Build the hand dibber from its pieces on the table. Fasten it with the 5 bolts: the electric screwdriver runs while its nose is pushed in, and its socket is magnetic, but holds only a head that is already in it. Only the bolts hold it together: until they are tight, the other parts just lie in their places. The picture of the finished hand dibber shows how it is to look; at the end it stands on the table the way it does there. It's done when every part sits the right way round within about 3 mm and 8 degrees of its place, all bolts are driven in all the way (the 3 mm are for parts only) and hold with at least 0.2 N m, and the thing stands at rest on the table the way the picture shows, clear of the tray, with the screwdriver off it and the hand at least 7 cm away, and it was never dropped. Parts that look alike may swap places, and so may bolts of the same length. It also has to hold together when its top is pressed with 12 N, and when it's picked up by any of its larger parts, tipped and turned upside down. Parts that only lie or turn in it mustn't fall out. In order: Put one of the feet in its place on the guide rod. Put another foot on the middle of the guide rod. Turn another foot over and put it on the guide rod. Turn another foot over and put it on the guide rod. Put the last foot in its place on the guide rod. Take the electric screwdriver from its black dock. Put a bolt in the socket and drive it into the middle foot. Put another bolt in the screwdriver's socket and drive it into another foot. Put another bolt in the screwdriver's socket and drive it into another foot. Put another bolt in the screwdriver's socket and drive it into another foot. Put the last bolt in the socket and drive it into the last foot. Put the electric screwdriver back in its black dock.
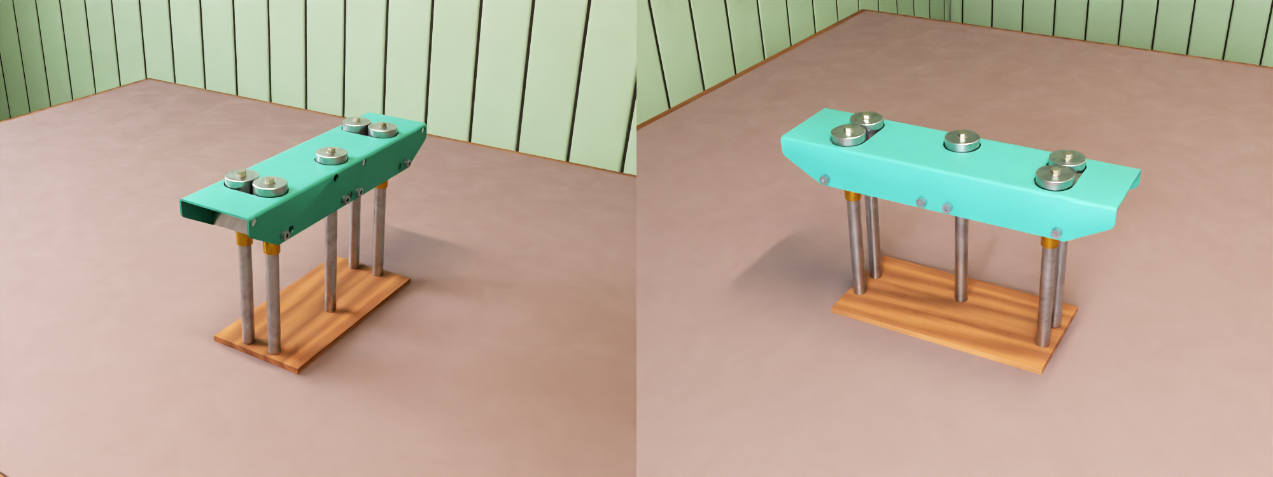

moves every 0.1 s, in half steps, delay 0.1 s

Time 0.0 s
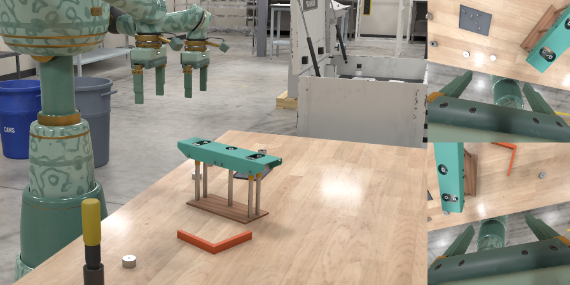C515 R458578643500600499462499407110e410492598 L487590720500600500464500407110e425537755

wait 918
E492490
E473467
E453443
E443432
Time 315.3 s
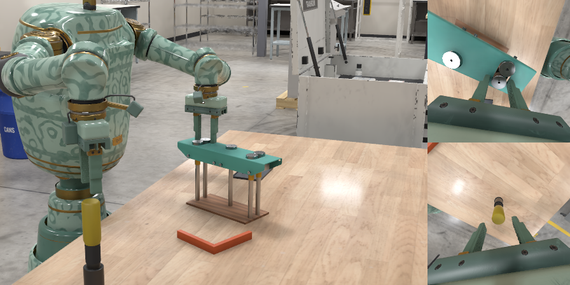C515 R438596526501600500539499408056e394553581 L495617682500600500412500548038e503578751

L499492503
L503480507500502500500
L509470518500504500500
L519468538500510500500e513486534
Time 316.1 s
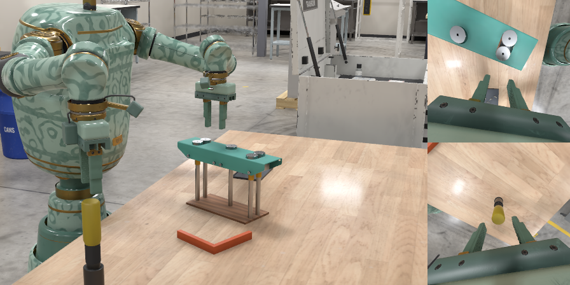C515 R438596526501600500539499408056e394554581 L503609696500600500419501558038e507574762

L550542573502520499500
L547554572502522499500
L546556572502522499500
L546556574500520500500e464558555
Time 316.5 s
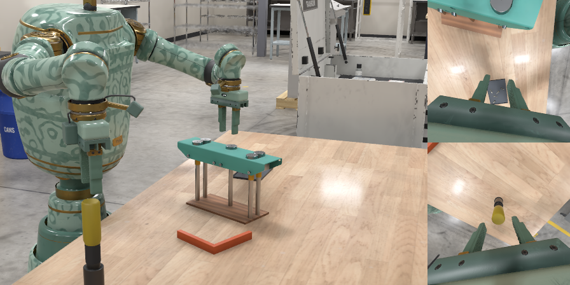C515 R438596526501600500539499408056e394554581 L514619711500600500430500571038e504583777

L546556572500520500500
L544556569501520497500
R498500501 L545556566501522497500
L546556568500522500500e459546527
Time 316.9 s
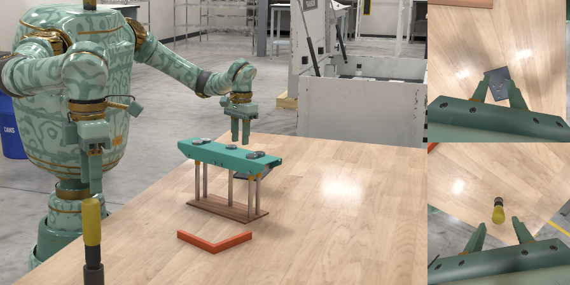C515 R438596526501600500539499408056e394554581 L524631727500600500442500581038e496594788

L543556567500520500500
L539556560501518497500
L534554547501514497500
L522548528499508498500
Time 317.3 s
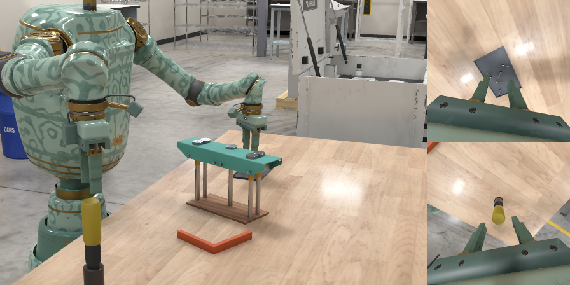C515 R438596526501600500539499408056e394554581 L534643740499600500455499589038e488603793

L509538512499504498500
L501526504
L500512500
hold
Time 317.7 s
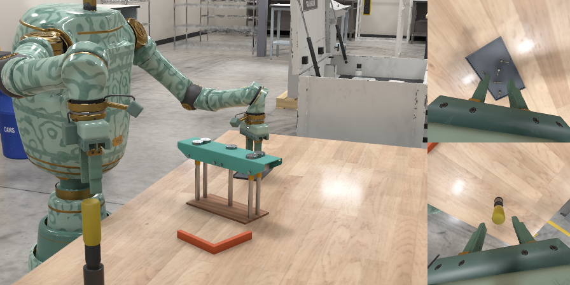C515 R438596526501600500539499408056e394554581 L536650743500600500457500590038e485606793

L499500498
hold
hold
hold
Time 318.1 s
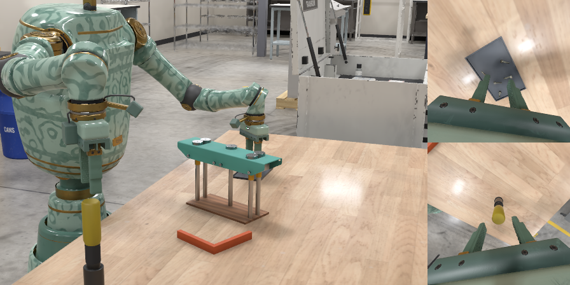C515 R438596526501600500539499408056e394554581 L536651743500600500457500590038e485606793

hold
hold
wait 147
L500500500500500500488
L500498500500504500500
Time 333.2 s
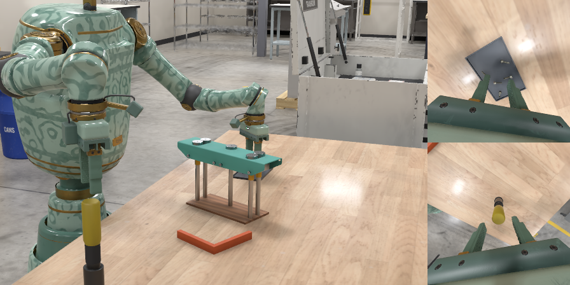C515 R438596526501600500539499408056e394554581 L536651743500600500457500590037e485606793

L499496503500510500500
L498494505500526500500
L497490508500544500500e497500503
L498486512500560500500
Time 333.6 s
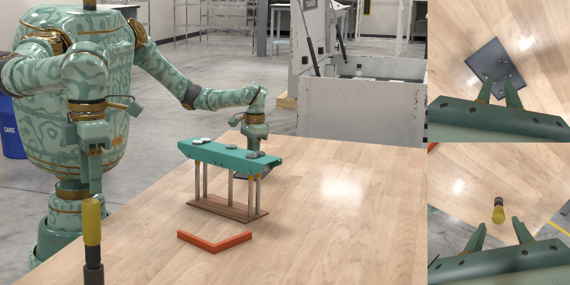C515 R438596526501600500539499408056e394554581 L536650743500600500470500595026e485606794

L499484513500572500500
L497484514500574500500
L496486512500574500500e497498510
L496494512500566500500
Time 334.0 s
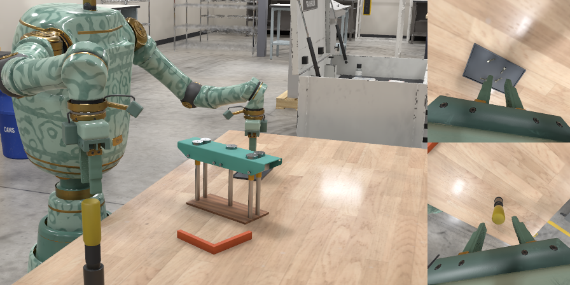C515 R438596526501600500539499408056e394554581 L535647745500600500523500597026e485605796

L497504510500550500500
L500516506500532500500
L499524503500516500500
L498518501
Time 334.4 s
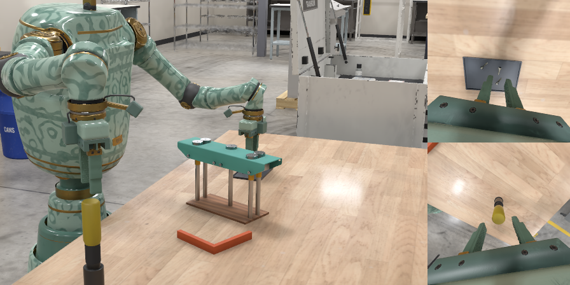C515 R438596526501600500539499408056e394554581 L535649747500600500553500585026e483606797

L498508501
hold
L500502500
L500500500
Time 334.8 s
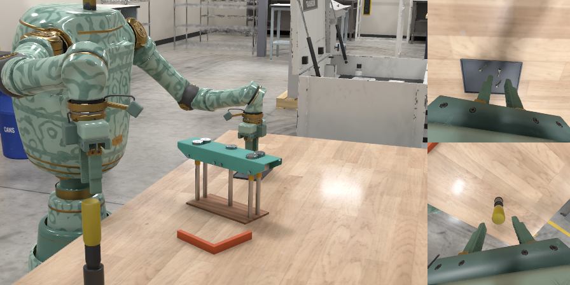C515 R438596526501600500539499408056e394554581 L535651747500600500554500584026e482607796

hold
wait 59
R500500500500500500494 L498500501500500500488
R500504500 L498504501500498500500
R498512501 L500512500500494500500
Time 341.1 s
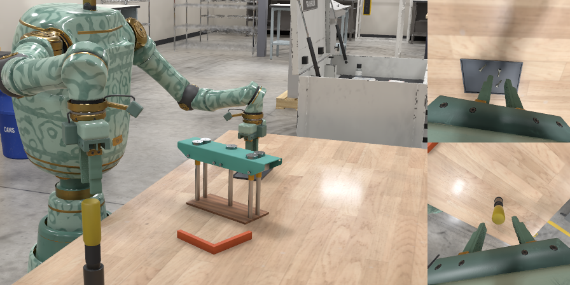C515 R438596526501600500539499408052e394554581 L535651747500600500554500584014e482607796

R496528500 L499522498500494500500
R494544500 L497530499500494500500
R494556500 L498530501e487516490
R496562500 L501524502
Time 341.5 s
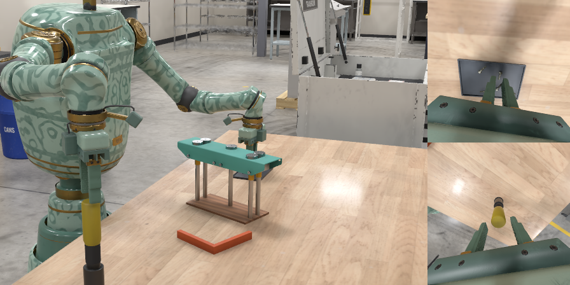C515 R438602526501600500539499408050e393556581 L535655747500600500551500586014e481609795

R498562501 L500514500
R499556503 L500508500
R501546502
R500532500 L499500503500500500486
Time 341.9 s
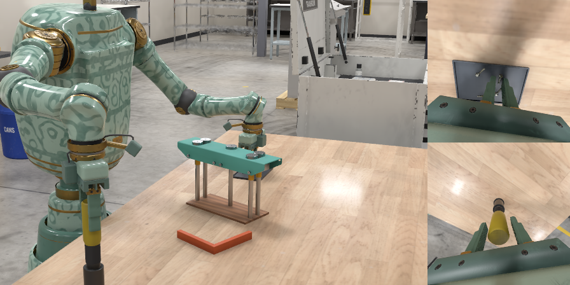C515 R437616526501600500539500408050e392560581 L535659747500600500550500587014e479611794

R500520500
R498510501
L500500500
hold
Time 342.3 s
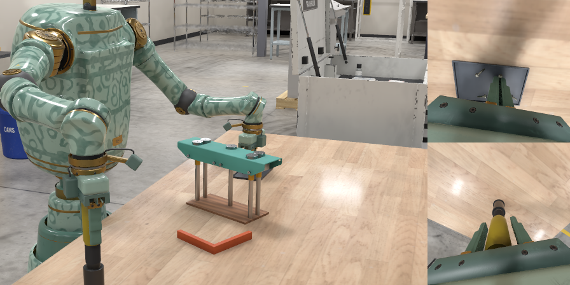C515 R437621526501600500539499408050e392562582 L535659747500600500550500586003e479610794

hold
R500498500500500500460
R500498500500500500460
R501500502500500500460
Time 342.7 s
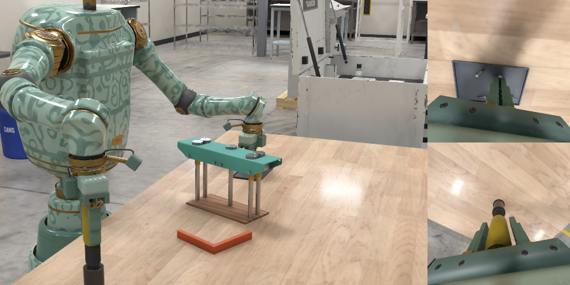C515 R437621526501600500539499408034e392562582 L535659747500600500550500587003e479610794

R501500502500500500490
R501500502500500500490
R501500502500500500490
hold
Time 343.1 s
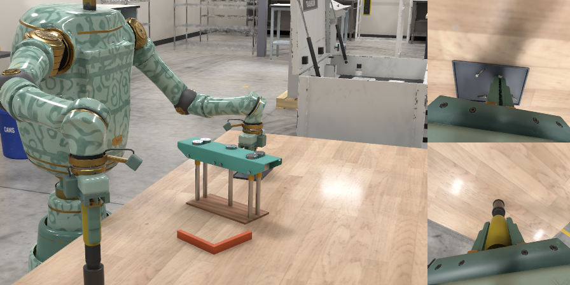C515 R437621526501600499539499408034e392562582 L535659747500600500550500587003e479610794

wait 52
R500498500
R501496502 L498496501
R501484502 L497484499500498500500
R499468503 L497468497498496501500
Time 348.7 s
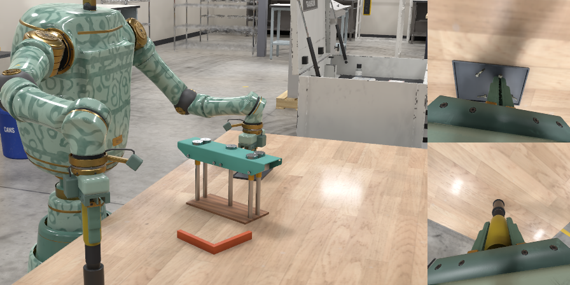C515 R437621526500600499539499408034e392562582 L535659747500600500550500587003e479610794

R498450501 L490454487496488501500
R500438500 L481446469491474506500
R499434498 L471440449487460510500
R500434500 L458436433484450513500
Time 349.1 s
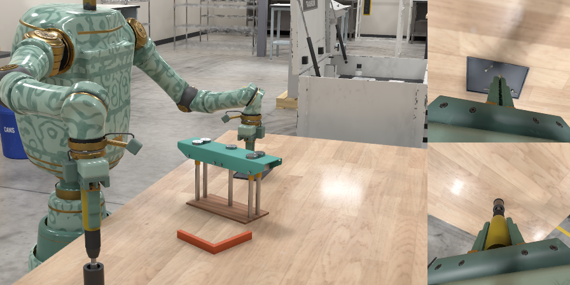C515 R438612526501600499539499408034e391559581 L533650743499600497541503591003e482608795

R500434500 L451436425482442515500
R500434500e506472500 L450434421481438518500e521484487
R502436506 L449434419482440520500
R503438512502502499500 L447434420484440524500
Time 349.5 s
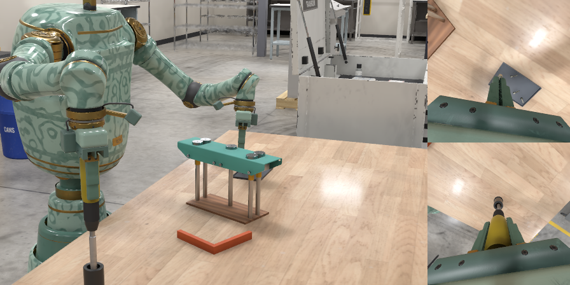C515 R438598526501600500539499408034e393554581 L523637728493598483500517599003e486604794

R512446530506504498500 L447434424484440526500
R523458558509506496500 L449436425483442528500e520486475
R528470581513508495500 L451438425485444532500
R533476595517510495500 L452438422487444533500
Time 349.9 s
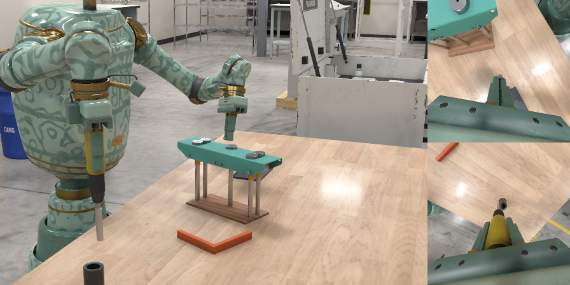C515 R440587533503600503536502407033e391551581 L512623712487594467454524586003e491600790

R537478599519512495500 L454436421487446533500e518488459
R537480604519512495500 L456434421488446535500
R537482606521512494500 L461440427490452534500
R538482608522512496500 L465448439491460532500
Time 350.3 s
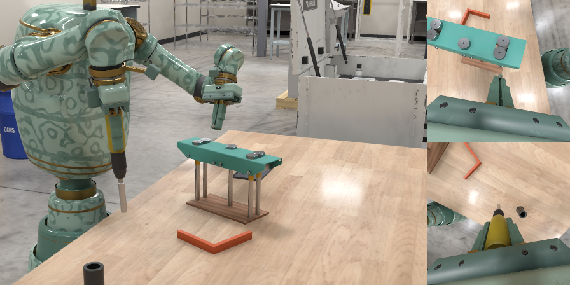C515 R448583553507599514529512405034e386550581 L502610695482586453419514557003e496597781

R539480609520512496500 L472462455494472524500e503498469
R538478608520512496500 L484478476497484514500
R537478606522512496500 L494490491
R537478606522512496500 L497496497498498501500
